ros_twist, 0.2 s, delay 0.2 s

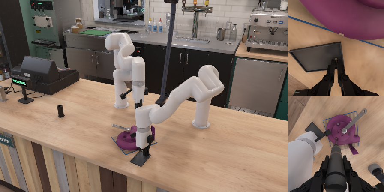R 455 22 265, 2 0 -100, -73 -68 -1, 32. L 545 117 32, 4 13 -99, -96 27 0, 7. Camera 1584 590 962, -81 -38 -44, -43 90 0

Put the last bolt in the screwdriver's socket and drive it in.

right_twist: {linear: {x: -0.031, y: -0.014, z: 0.071}, angular: {x: 0.00, y: 0.00, z: 0.00}}
right_gripper: {position: 0.001}
left_twist: {linear: {x: 0.000, y: 0.000, z: 0.000}, angular: {x: 0.00, y: 0.00, z: 0.00}}
left_gripper: {position: 0.009}
